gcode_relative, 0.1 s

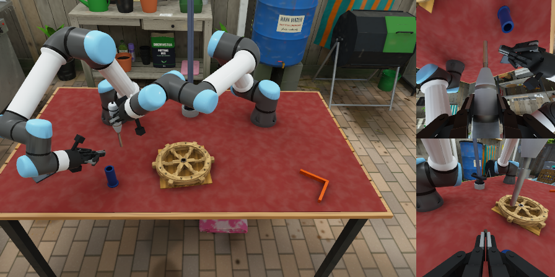R 510 -368 151, -67 61 -43, 65 76 5, 2. L 493 -271 325, -46 -60 -65, 79 -62 1, 37. Camera 1388 25 1001, -76 5 -65, 3 100 4

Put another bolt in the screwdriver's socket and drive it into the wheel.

T1 G91 G1 X0.9 Y15.8 Z0.0 A2.4 B3.3 C0.6 S0.0
T2 G91 G1 X0.0 Y0.0 Z0.0 A0.0 B0.0 C0.0 S27.2
